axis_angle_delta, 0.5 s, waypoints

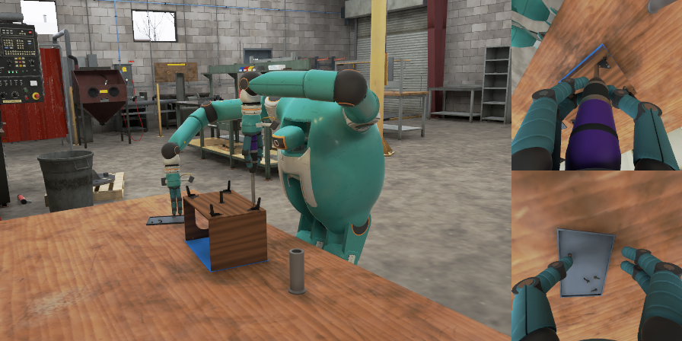R 460 -337 806, 4 16 -99, 26 95 17, 70, tips 0 -44 144, 12 43 145, -12 43 145. L 399 159 1062, 1 -3 -100, 77 64 -1, 21, tips 0 19 144, 12 -19 146, -12 -17 146. Base. Camera 1099 1338 1319, -51 -84 -20, -85 52 -3

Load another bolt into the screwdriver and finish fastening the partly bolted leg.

right position: 0.0 0.0 0.0; gripper: 7.0; thumb: 0.0 0.1 0.0; index: 0.0 0.0 -0.1; middle: 0.0 -0.1 -0.1
left position: 0.1 0.0 -0.2; gripper: 0.6; thumb: 0.0 -2.9 -1.5; index: 0.0 2.5 -1.1; middle: 0.0 2.1 -1.0
base: 0.0 0.0 0.0
